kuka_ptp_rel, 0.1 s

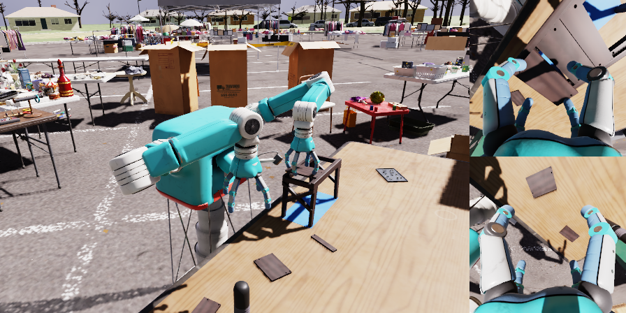R joints 92 79 -57 116 -66 104 -28, 384 -288 278, -1 0 -100, 0 -100 0, 124, tips 0 -69 123, 69 0 123, 0 69 123, -69 0 123. L joints 116 48 -86 111 -64 80 172, 378 86 223, 0 0 -100, 2 100 0, 80, tips 0 47 123, 50 0 123, 0 -47 123, -50 0 123. Torso joints 349. Base. Camera 825 -938 722, -55 75 -38, 81 58 -2

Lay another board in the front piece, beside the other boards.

R: PTP_REL {A1 -0.29, A2 0.06, A3 -0.09, A4 0.21, A5 -0.18, A6 -0.27, A7 -0.02}
R: GRIP(123.7)
L: PTP_REL {A1 0.92, A2 -0.12, A3 -1.69, A4 1.00, A5 -0.84, A6 -1.71, A7 0.65}
L: GRIP(80.6)
SET_torso({t1 2.0})
